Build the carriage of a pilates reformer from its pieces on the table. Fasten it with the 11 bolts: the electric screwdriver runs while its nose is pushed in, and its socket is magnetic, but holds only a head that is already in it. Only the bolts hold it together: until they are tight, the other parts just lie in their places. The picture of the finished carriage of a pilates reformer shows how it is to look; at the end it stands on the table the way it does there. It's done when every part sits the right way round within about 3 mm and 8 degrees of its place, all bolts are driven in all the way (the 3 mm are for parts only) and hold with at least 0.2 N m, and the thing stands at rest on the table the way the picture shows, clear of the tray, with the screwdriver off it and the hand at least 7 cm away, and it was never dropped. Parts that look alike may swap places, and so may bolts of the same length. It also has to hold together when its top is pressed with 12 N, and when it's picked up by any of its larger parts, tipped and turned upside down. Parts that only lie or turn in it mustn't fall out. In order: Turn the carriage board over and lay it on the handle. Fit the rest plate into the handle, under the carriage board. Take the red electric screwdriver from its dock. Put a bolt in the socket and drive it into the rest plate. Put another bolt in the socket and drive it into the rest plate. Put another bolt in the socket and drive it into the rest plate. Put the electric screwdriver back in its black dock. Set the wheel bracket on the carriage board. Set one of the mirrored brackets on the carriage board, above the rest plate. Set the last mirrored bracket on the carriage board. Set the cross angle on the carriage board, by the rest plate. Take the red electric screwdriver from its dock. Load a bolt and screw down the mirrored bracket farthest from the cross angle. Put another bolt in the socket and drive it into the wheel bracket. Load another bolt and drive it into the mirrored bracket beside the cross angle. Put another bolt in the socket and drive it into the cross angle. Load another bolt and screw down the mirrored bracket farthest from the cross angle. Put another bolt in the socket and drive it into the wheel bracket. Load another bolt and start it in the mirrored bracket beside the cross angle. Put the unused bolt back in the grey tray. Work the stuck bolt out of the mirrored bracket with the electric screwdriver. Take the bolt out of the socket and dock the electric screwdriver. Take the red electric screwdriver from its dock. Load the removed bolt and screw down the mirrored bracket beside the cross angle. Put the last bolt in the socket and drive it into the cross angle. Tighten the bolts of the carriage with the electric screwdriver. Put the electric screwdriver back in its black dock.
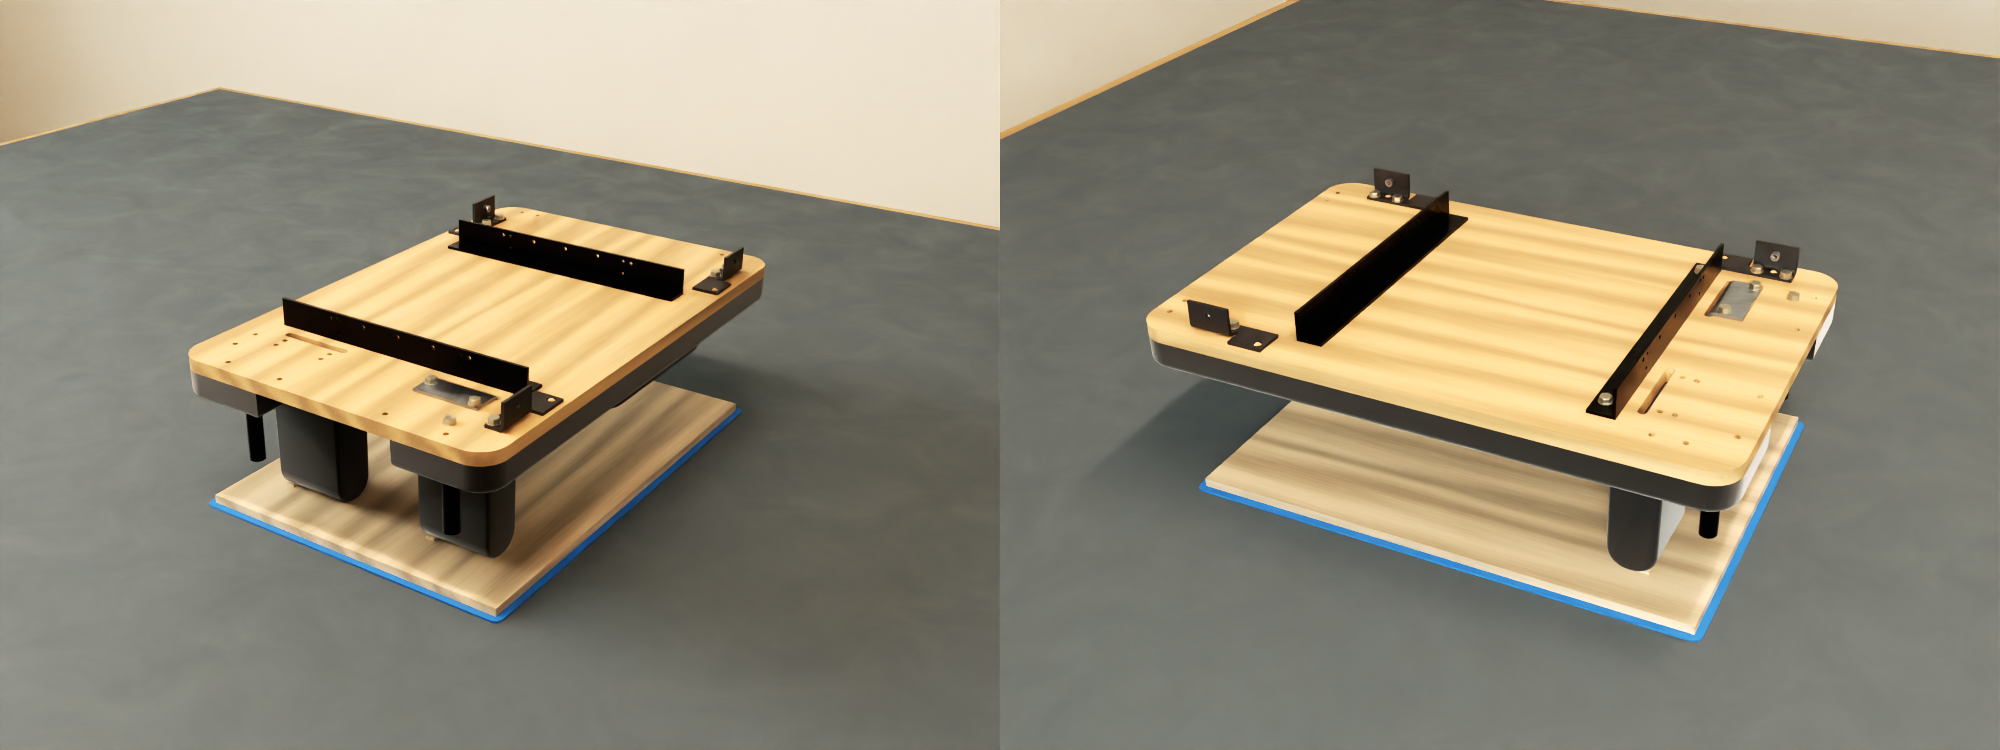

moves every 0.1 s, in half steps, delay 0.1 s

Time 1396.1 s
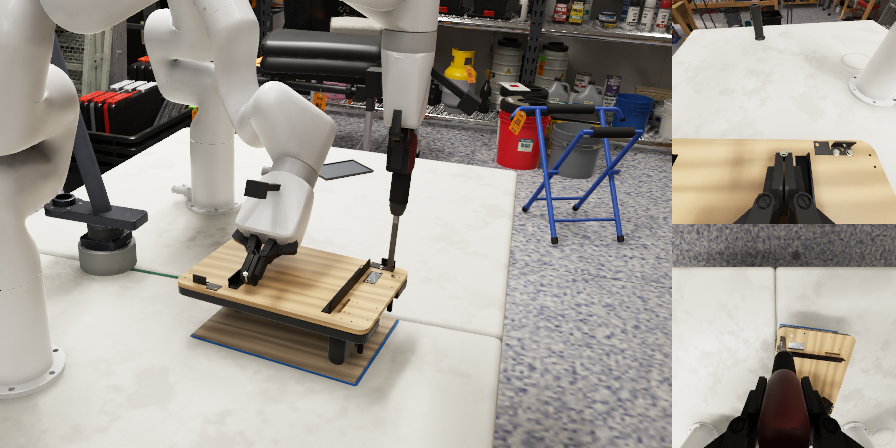C524 R526582495501600499474500403034e428519454 L474624480470563428407500538002e433519578

hold
hold
hold
hold
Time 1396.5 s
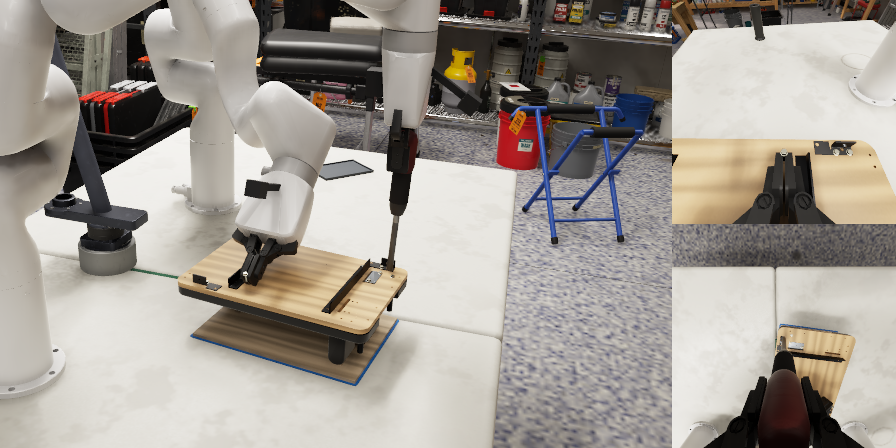C524 R526581495501600499474500403033e428519454 L474624480470562428407500538002e433519578

hold
hold
hold
hold
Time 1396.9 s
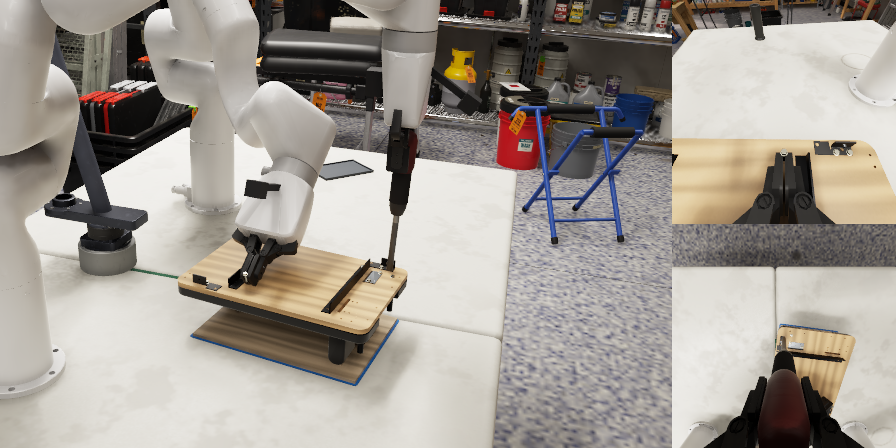C524 R526581495501600499474500403033e428519454 L474624480470563428407500538002e433519578

hold
hold
hold
hold
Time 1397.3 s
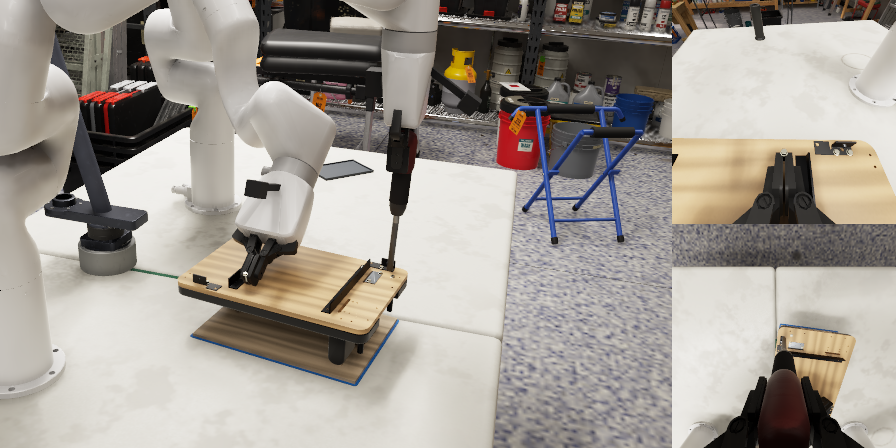C524 R526582495501600499474500403034e427519454 L474624480470562428407500538002e433519578

hold
hold
hold
hold
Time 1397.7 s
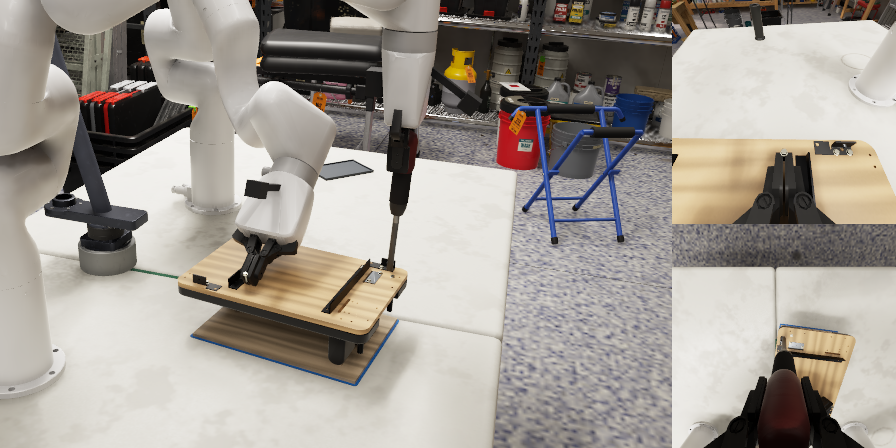C524 R526582495501600499474500403034e427519454 L474624480470563428407500538002e433519578

hold
hold
hold
hold
